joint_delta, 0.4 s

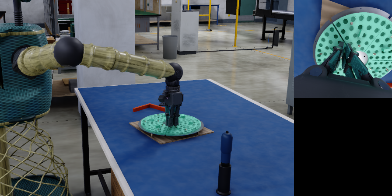R joints 147 72 20 97 -77 -74 5, 654 -642 58, 0 0 -100, -14 99 0, 6. Torso joints 502. Base. Camera -30 -2162 646, 33 90 -27, 94 -35 0

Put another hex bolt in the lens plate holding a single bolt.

R496500498501499505501494 B500500500
